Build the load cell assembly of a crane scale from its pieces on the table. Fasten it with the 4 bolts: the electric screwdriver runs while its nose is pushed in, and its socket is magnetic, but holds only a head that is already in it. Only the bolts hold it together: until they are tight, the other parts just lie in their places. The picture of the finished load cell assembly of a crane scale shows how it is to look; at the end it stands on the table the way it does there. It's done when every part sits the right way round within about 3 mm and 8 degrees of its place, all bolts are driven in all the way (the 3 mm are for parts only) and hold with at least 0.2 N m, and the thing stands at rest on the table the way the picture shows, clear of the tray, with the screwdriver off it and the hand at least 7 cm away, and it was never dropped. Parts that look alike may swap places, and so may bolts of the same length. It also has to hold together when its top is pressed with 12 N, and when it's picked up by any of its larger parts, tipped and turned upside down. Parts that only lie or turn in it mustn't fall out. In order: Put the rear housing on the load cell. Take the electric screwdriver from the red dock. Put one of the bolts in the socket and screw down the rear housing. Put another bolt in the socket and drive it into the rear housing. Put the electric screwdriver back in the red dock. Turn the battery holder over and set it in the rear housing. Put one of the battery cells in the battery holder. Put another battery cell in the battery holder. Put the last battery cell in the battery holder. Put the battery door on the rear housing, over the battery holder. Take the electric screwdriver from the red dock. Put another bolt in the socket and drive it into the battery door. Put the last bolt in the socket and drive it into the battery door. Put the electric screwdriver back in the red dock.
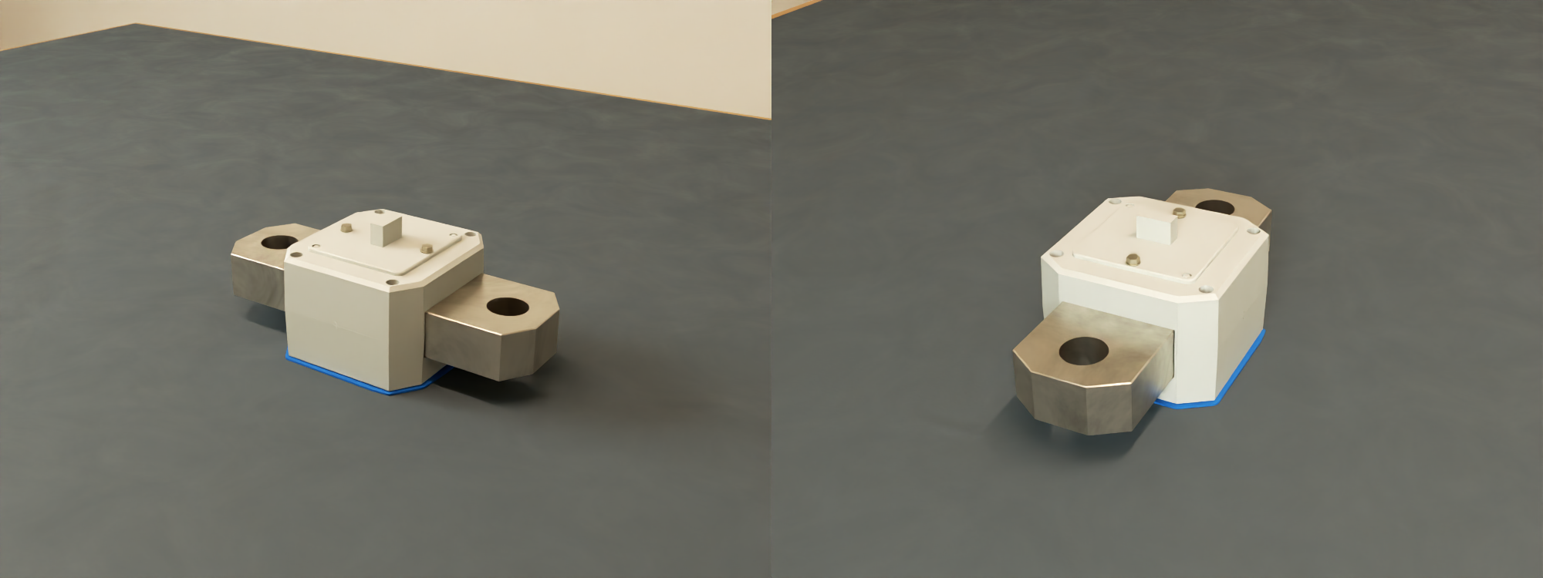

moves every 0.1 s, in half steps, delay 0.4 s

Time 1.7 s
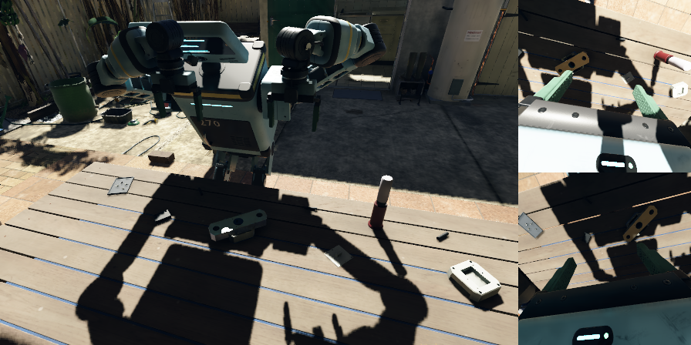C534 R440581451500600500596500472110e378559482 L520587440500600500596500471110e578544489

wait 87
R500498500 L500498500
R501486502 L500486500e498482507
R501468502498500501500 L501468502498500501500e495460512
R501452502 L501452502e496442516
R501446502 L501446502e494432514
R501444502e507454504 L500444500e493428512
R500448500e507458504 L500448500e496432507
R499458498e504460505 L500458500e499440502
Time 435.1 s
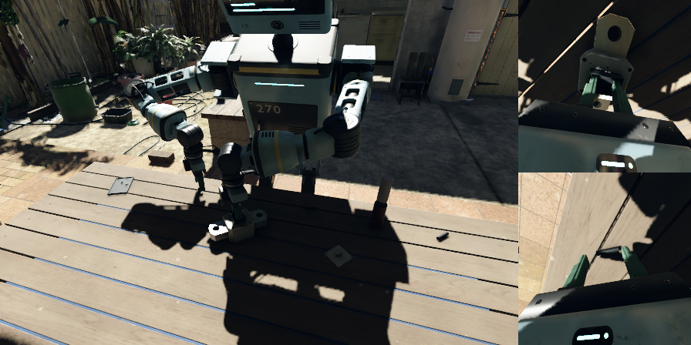C534 R434666483501600500542499409060e378589532 L476657427500600500538500407028e552589429

L500500500
hold
hold
hold
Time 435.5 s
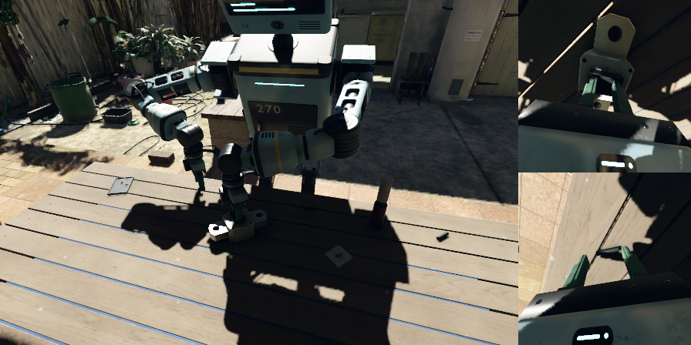C534 R435666483501600499542499409060e378589532 L476658427500600499538499407028e552589429

hold
hold
hold
hold
hold
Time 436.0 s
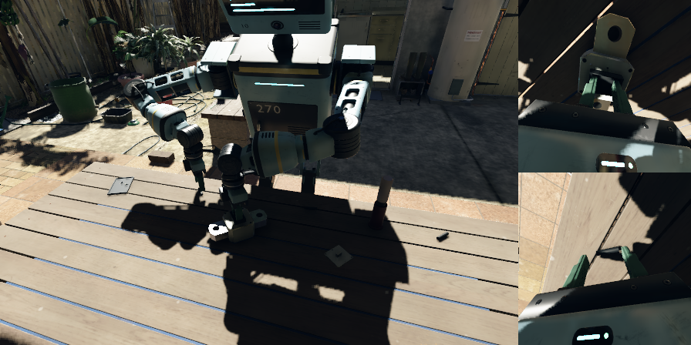C534 R435666483501600500542499409060e378589532 L476658427500600500538500407028e552589429

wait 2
L501500502
hold
L501502502
hold
L500504500
L500506500
L499510498
L500500500
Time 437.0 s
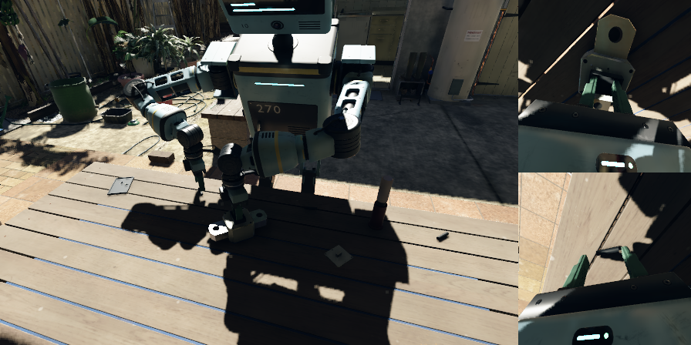C534 R434666483501600499542499409060e378589532 L476658427500600500537500407028e552589429

hold
hold
hold
hold
hold
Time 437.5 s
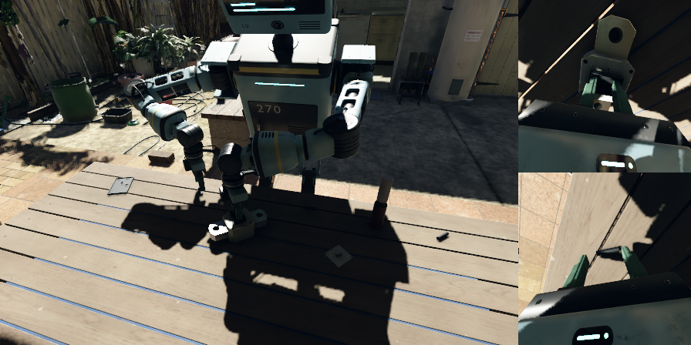C534 R434667483501600500542499409060e378589532 L476658427501600500537500407028e552589429

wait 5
L499500498
hold
L499500498
L499502498
hold
L499502498
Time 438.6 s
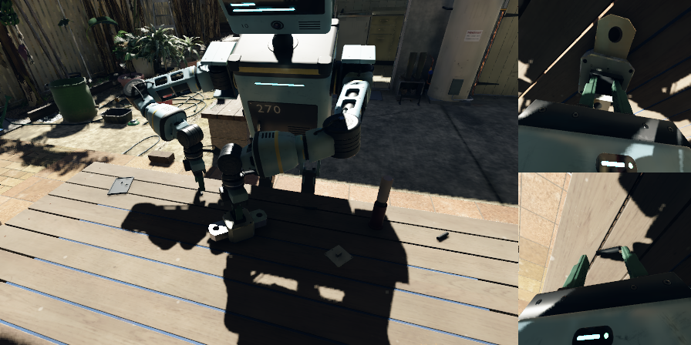C534 R434666483501600499542499409060e378589532 L476658427500600500538500407028e552589429

L499504498
L500506500
L500508500
L500508500
L498508499
L498508499
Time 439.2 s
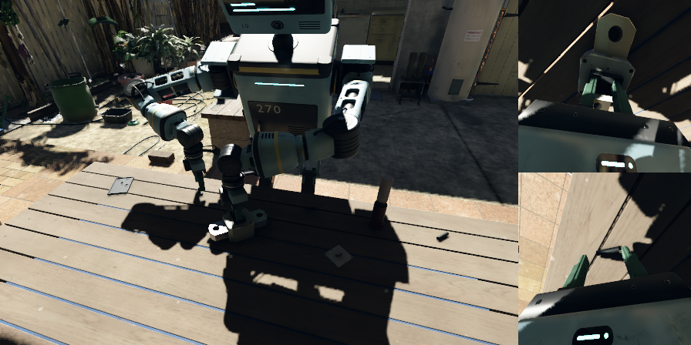C534 R435666483501600499542499409060e378589532 L476659427500600500537500407028e551589429

L499510498
L499510498
L499508498
L500500500
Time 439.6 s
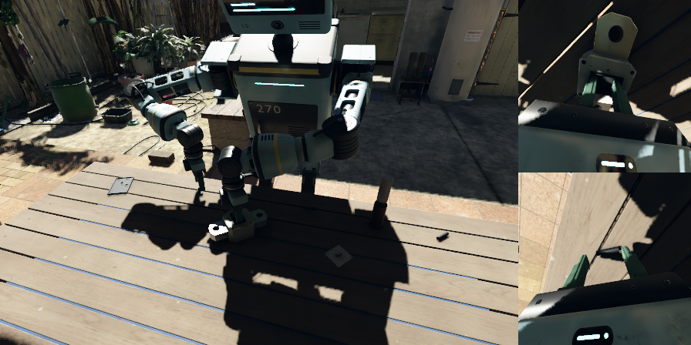C534 R435666483501600499542499409060e378589532 L476660427501600500537500407028e551590430

hold
hold
hold
hold
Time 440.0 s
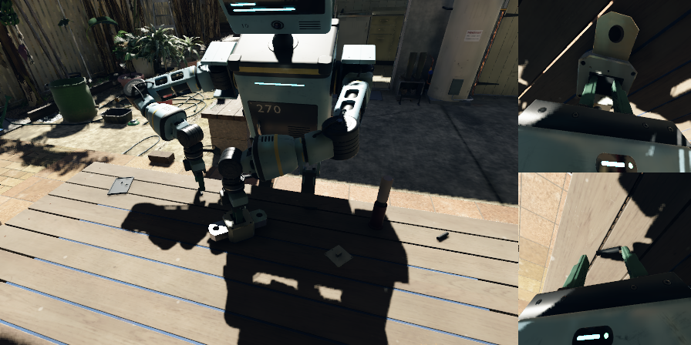C534 R435666483501600499542499409060e378589532 L476661427500600500537500407028e551591430

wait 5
L498500499500500500490
L498500499500500500490
L500500500500500500494
hold
hold
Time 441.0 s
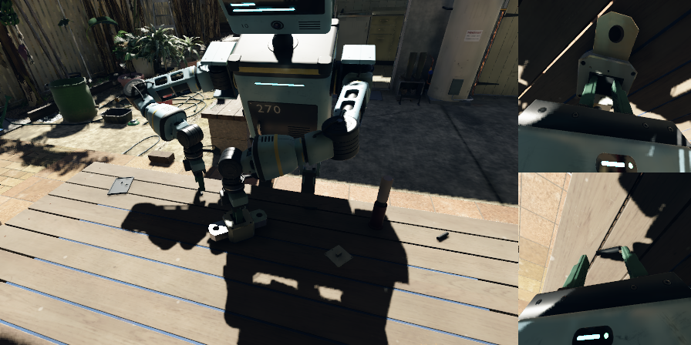C534 R434666483501600499542499409060e378589532 L476661427500600500538500407028e551591430

L500504500
L500506500
L501506502
L502506501
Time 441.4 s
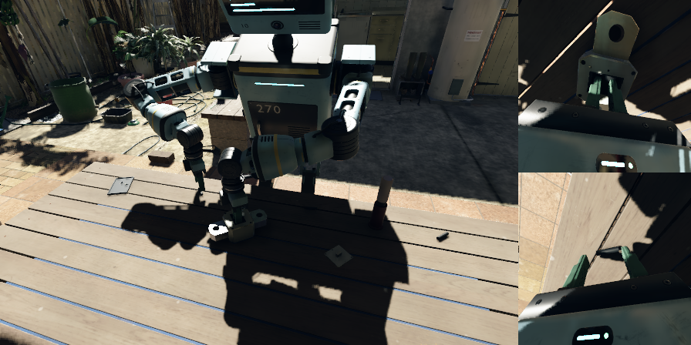C534 R434666483501600500542499409060e378589532 L476661427500600500537500407015e551591430

hold
L504504499
L501502498
hold
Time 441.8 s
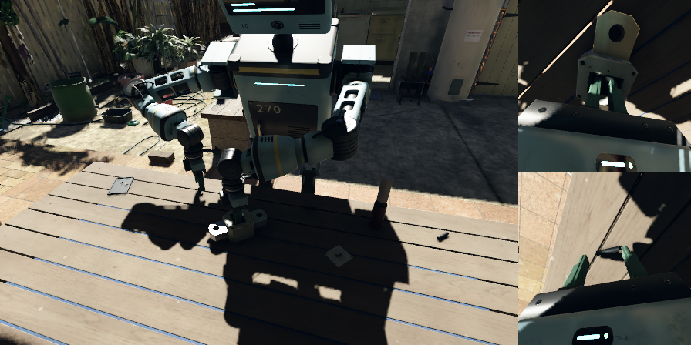C534 R434666483501600499542499409060e378589532 L476662427500600500537500407015e551591430

hold
L500500500
hold
hold
hold
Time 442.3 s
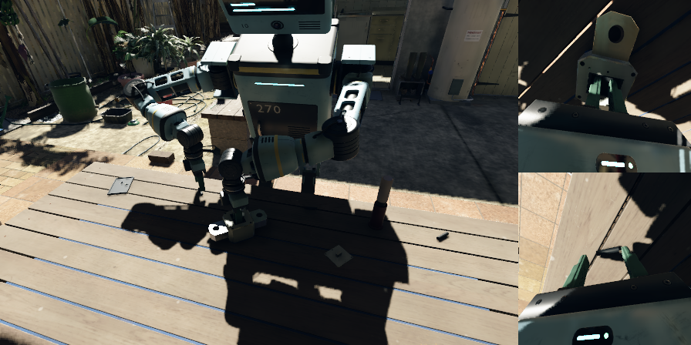C534 R435666483501600500542499409060e378589532 L476662427500600500537500407015e551591430

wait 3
L500496500
L498476501
L498456501
L501450502
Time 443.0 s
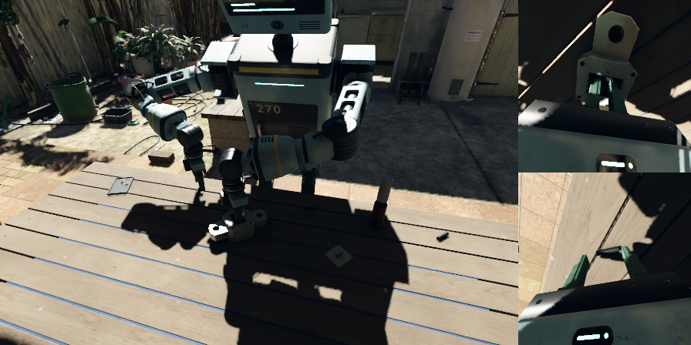C534 R434666483501600499542499409060e378589532 L476662427500600500537500407015e551591430

L502456499
L502474499
L500492500
hold
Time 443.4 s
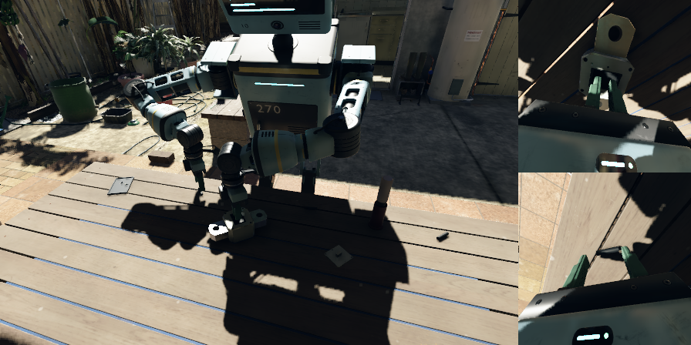C534 R434666483501600499542499409060e378589532 L476655427500600500537500407015e551588429

hold
L500500500
hold
hold
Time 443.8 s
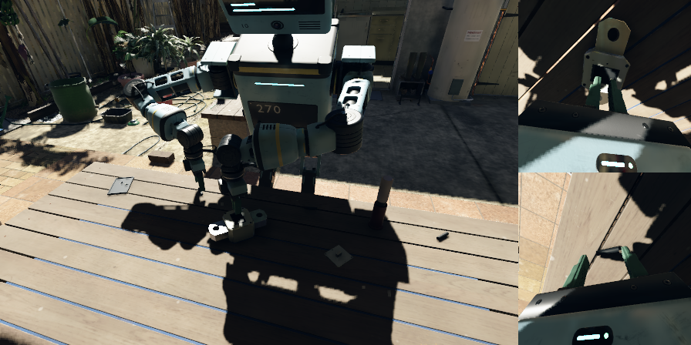C534 R434666483501600500542499409060e378589532 L476651427500600500537500407015e552585428

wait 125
L500500500500500500505
L511492503500494500500
L526482509500486500505
L549488519500474500500
L575506528500462500507
L589516533502456499500
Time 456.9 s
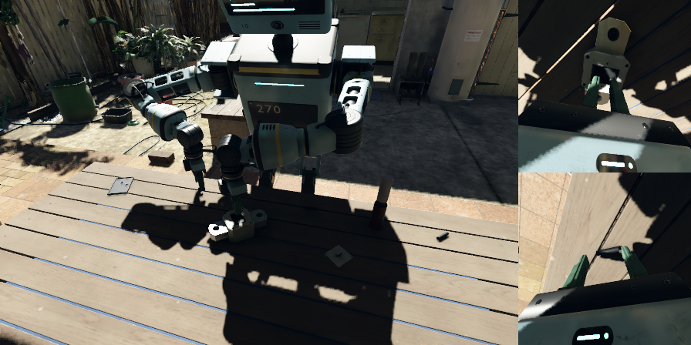C534 R434666483501600500542499409060e378589532 L476651427501600500538500407020e552585428

L593516533502454501507
L593514533500452500500
L594516537502452499507
L592518536502452499500
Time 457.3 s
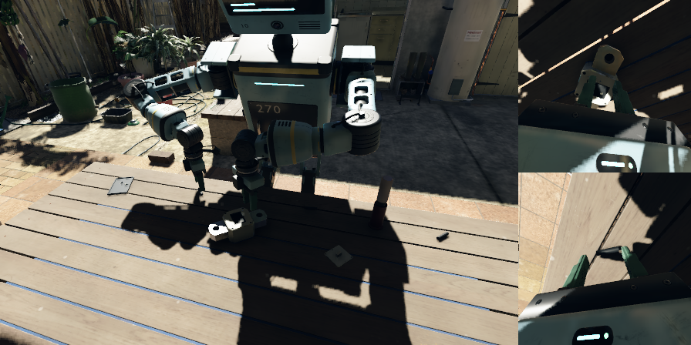C534 R434666483501600499542499409060e378589532 L489650432501600500558499418032e562584425

L591520534500452500508
L591522534500452500500
L590520536502454499506
L583524534502456499500
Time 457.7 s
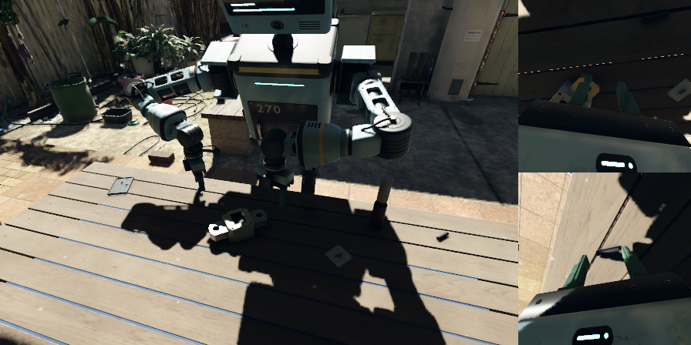C534 R434666483501600499542499409060e378589532 L512654440500600500585500448046e587588424

L578530532499460498500
L557536523499470498500
L529538513502484499500
L512530505
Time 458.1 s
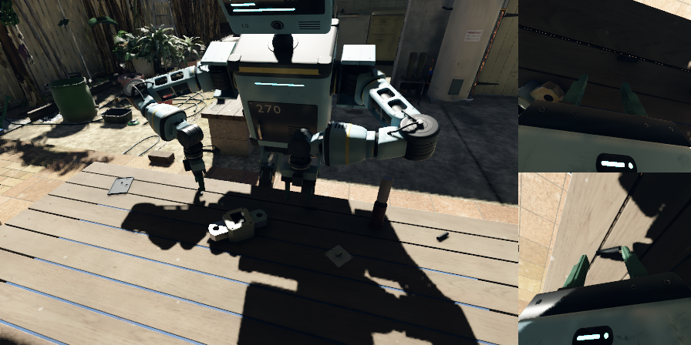C534 R435666483501600499542499409060e378589532 L529658447499600501597501476060e601591427

hold
L500502500
hold
hold
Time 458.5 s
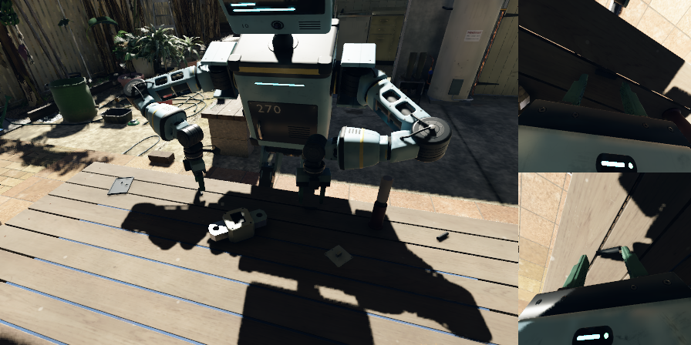C534 R435666483501600499542499409060e378589532 L539665451500600501600500495060e612595432

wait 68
L501502502498500501480
L501506504498504501500
L502510506500510500466
L502512506500512500500
L502514506500512500487
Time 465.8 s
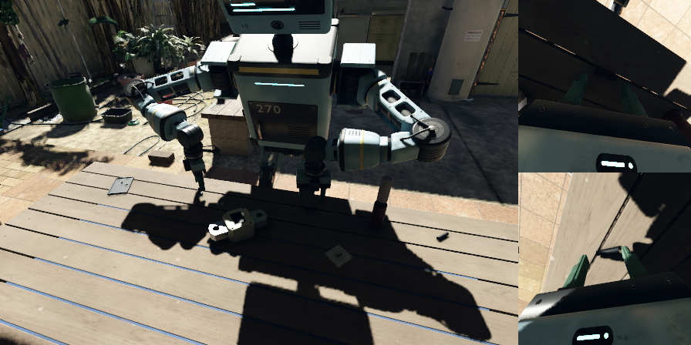C534 R434666483501600500542499409060e378589532 L539666451500600501600500495060e613596432

L499514504500508500500
L499514502498504501500
L501512502e495500497
L501510502
